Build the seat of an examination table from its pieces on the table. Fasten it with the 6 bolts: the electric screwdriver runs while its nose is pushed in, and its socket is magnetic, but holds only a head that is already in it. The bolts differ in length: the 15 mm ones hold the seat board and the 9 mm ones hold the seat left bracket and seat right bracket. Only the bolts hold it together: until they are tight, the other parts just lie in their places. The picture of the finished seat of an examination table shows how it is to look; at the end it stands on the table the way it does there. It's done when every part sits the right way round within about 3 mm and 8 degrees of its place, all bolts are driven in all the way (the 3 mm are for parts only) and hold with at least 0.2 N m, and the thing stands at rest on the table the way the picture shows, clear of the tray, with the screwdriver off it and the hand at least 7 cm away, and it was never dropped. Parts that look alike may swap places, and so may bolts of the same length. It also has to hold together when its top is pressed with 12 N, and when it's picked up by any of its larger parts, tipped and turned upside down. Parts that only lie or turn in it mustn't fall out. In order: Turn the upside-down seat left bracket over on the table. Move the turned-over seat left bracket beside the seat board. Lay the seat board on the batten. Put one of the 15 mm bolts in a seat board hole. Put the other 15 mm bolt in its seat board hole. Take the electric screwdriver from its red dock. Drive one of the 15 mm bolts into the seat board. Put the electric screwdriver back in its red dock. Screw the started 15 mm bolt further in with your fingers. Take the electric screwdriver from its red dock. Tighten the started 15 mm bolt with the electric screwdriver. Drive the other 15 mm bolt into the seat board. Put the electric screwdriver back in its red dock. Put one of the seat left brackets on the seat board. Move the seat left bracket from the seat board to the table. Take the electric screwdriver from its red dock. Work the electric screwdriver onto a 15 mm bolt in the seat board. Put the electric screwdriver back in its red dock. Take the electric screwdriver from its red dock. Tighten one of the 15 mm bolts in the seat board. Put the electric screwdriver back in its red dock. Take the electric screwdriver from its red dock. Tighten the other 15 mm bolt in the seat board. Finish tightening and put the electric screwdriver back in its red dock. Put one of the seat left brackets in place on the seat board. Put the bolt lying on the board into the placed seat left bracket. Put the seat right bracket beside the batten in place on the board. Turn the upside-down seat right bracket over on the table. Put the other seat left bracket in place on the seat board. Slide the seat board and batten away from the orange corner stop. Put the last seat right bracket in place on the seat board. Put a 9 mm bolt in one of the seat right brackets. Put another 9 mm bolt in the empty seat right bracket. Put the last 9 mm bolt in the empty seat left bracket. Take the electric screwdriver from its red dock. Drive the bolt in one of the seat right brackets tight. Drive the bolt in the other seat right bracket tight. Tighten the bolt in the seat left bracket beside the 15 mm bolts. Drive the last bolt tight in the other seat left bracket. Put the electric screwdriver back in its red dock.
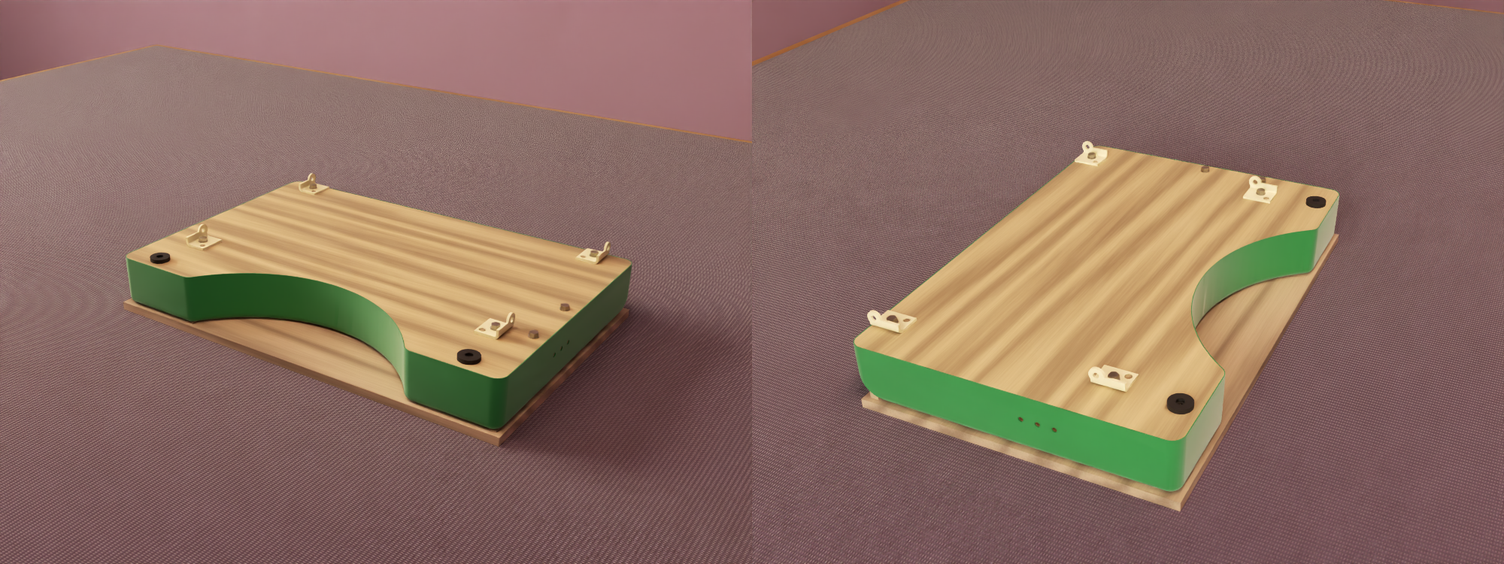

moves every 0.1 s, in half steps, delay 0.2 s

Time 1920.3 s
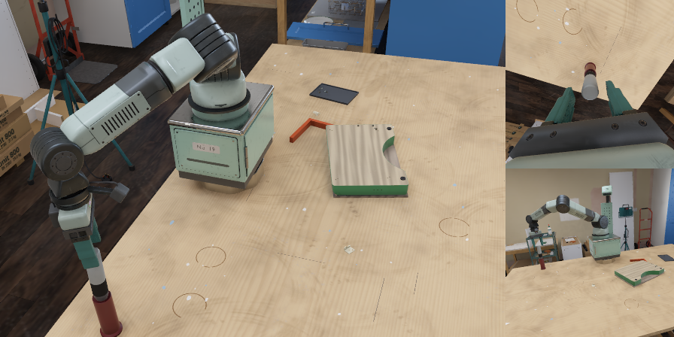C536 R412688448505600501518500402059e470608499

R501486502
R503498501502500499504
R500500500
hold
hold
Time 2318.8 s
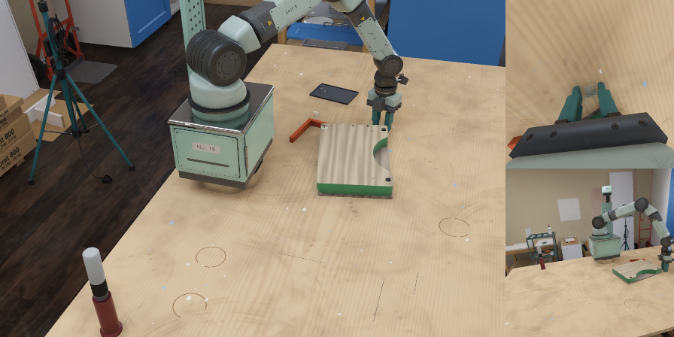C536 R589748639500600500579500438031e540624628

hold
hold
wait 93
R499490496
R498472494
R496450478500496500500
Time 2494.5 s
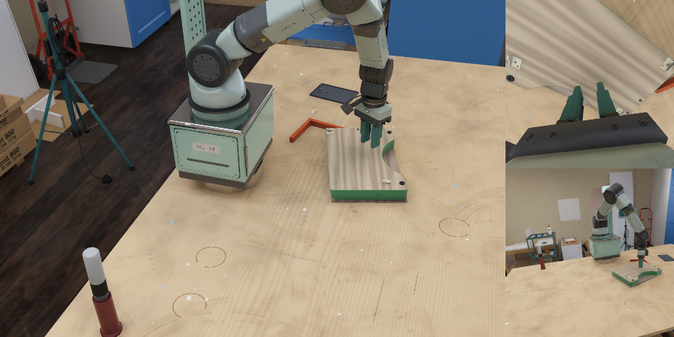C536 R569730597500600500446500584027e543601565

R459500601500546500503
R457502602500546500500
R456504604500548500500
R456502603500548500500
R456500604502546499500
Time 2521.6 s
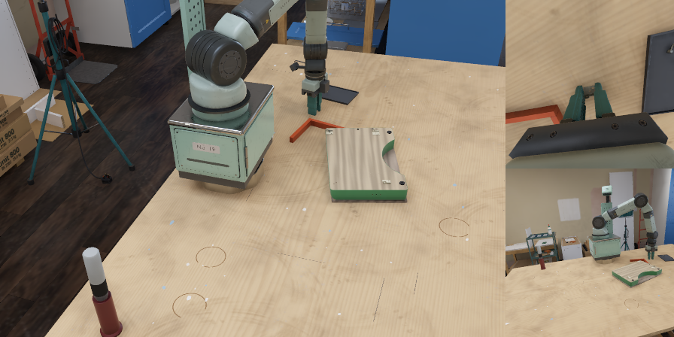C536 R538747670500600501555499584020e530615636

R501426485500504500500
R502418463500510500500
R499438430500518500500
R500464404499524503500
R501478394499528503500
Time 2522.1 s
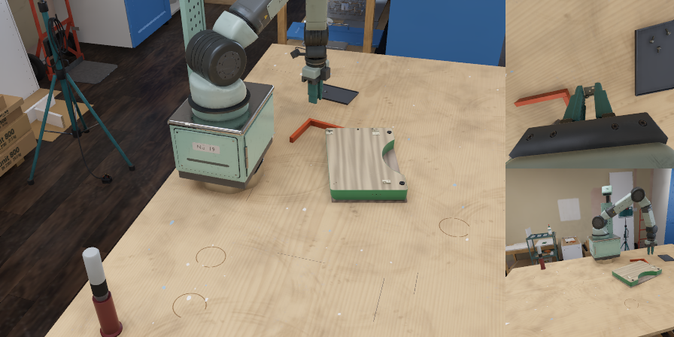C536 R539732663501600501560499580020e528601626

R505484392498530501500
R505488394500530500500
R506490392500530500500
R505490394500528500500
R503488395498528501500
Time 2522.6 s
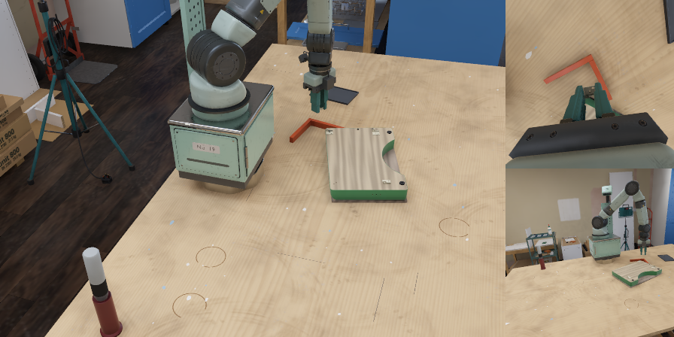C536 R539728635500600501579499562020e527591613

R505486392498528501500
R505486392498530501500
R506490392500530500500
R508492391500530500500
R511492392500528500500
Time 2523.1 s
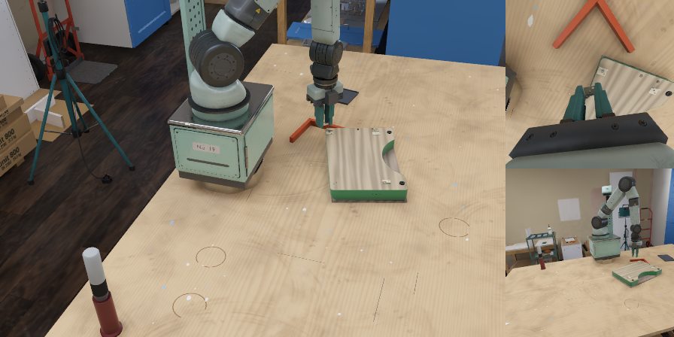C536 R541724607500600501592499539020e528586598

R512488394498528501500
R510488395498528501500
R507486394500528500500e486490401
R501486389500528500500
R497488395500528500500
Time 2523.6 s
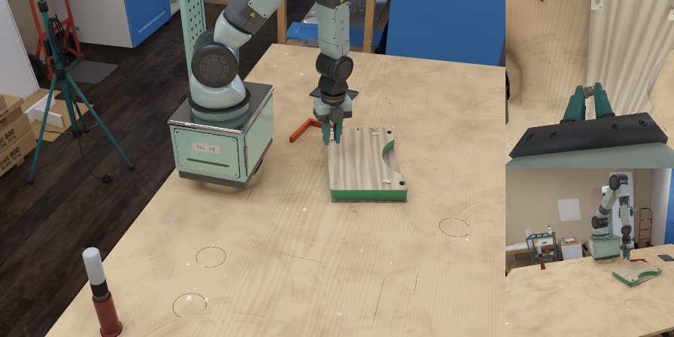C536 R543722579500600501599500514020e527583574

R496492404498526501500
R494500424498520501500
R496514453499512498500
R500522475499506498500
R501516491
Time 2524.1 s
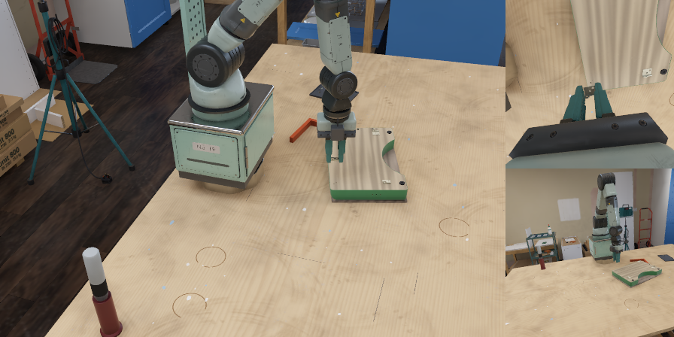C536 R542721558501600500600500495020e523583557

hold
hold
hold
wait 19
R500506500
R500520500
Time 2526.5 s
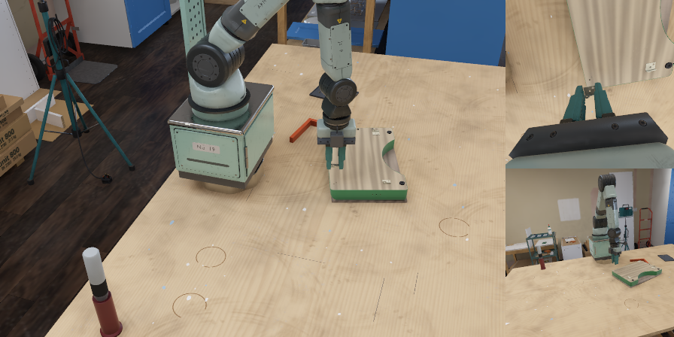C536 R542723557501600500600499494020e525584557

R499534498
R499542498
R499540498
R499534498
R500526500
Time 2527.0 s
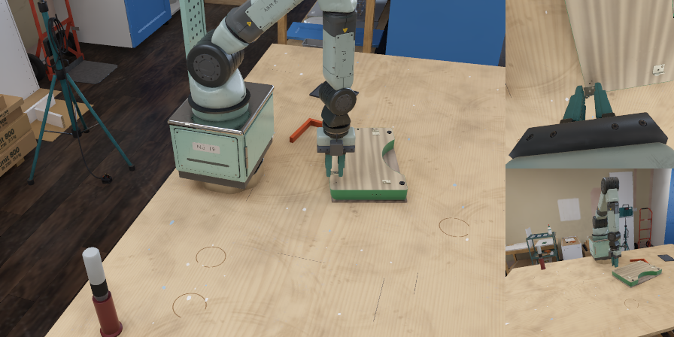C536 R542731556501600500600499494020e533591559

R502520499
R500516500
hold
hold
hold
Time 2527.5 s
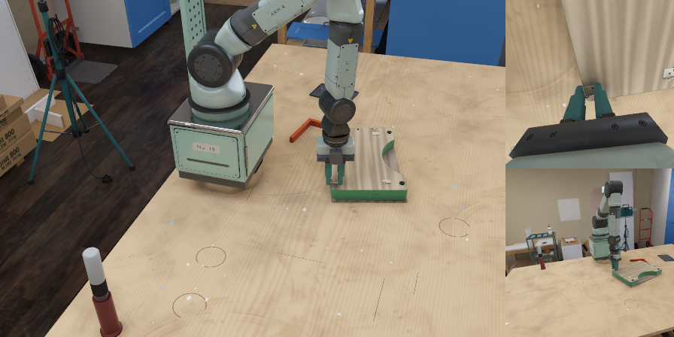C536 R542736556501600500600499494020e538596561

hold
R500500500
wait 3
R500502500
R500504500501500502500
R500504500
R500504500
hold
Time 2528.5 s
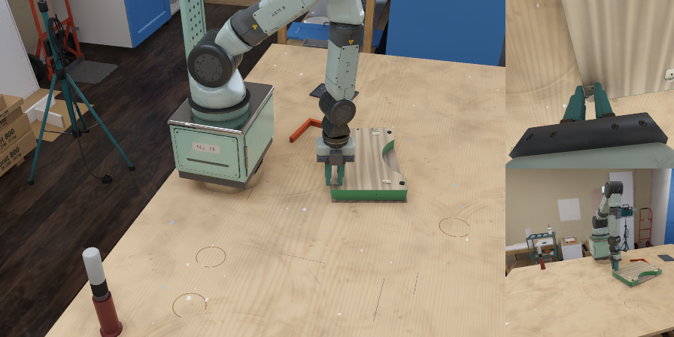C536 R542737556500600500600500494020e538596560

hold
R501500502
R499500503
R498500501
R497500499
hold
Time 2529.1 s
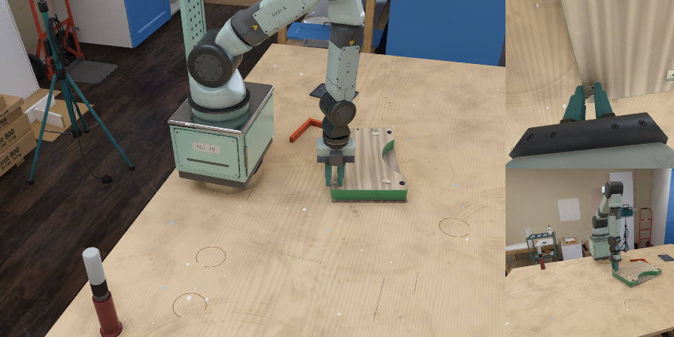C536 R542737556500600500600500494020e538597561

R499500498
R500502500
hold
hold
hold
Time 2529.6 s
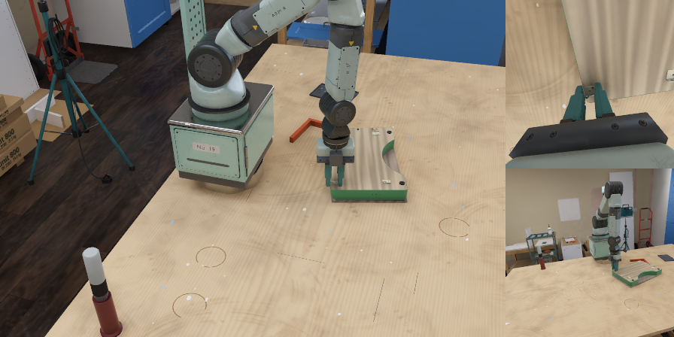C536 R542737556500600500600500494020e538597560

hold
hold
hold
hold
hold
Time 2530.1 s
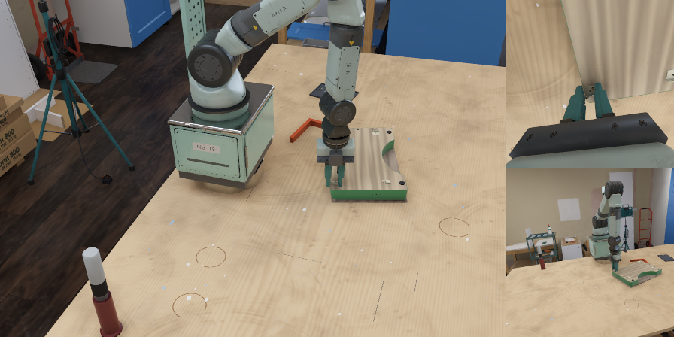C536 R542737556500600500600500494020e538597560

hold
hold
hold
hold
hold
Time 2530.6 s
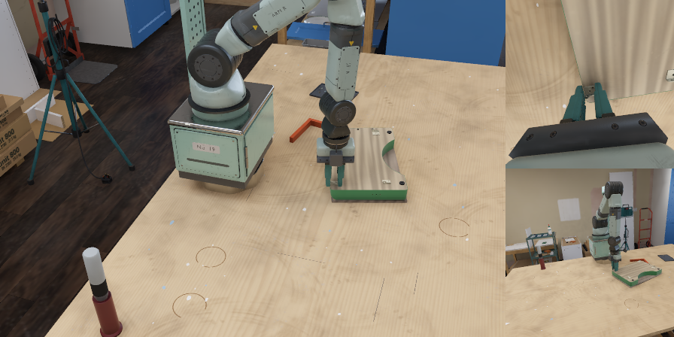C536 R542737556500600500600500494020e538597560

hold
hold
hold
hold
hold
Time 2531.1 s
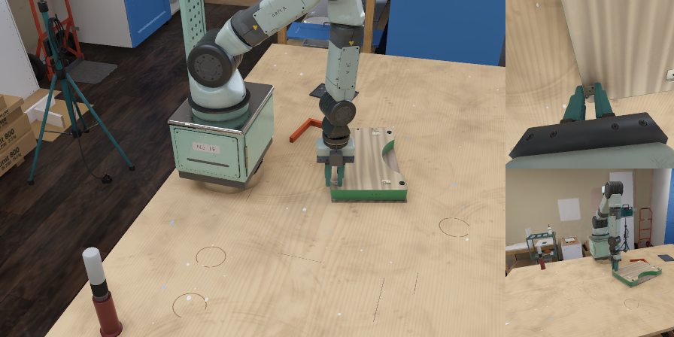C536 R542737556500600500600500494020e538597560

hold
hold
hold
hold
hold
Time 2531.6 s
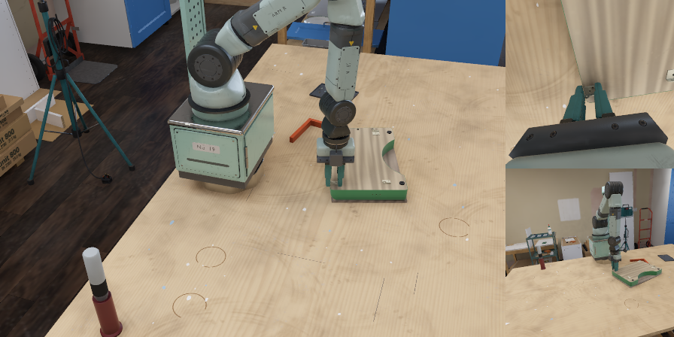C536 R542737556500600500600500494020e538597560

hold
hold
hold
hold
hold
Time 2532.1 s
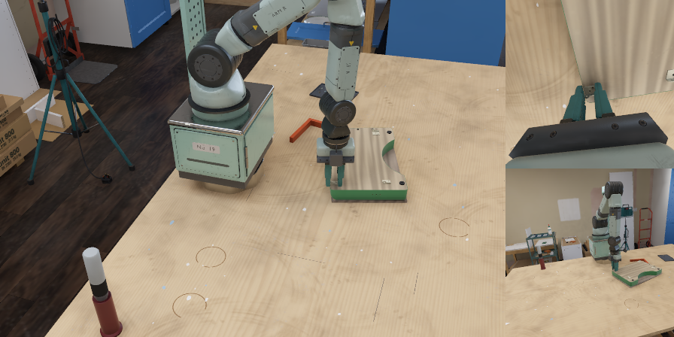C536 R542737556500600500600500494020e538597560

hold
hold
hold
hold
hold
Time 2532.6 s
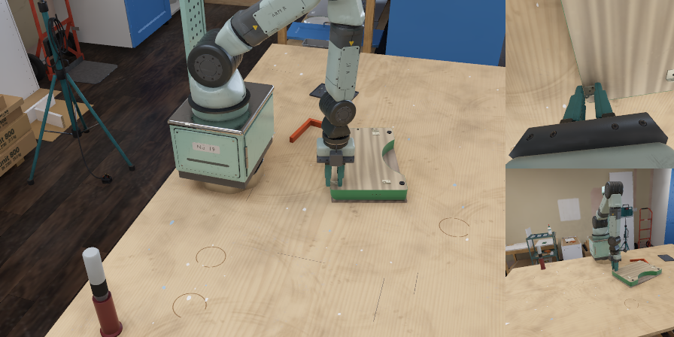C536 R542737556500600500600500494020e538597560

hold
hold
hold
hold
hold
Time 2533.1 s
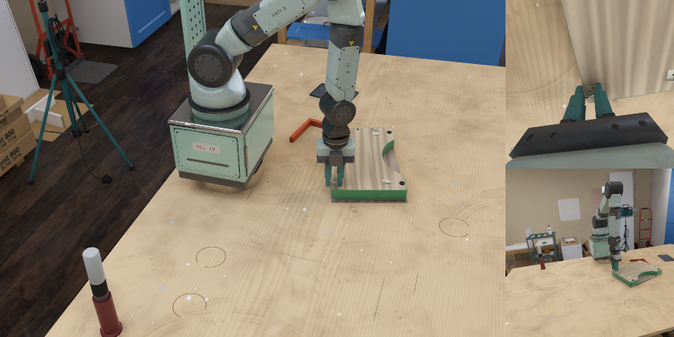C536 R542737556500600500600500494020e538597560

hold
hold
hold
hold
hold
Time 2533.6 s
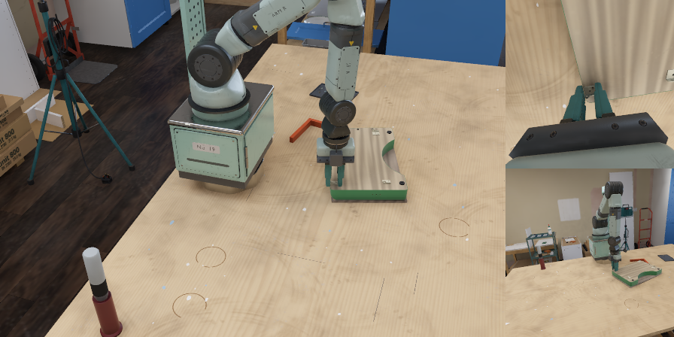C536 R542737556500600500600500494020e538597560

hold
hold
hold
hold
hold
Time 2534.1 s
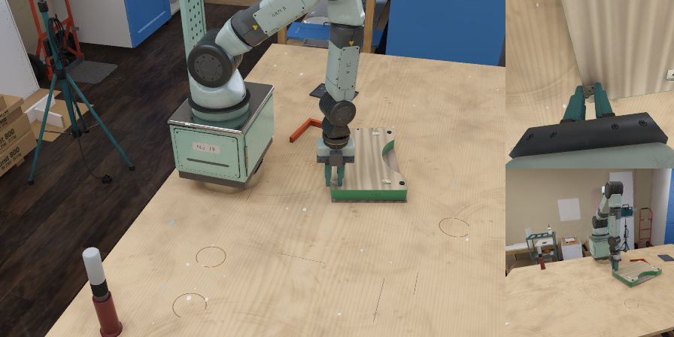C536 R542737556500600500600500494020e538597560

hold
hold
hold
hold
hold
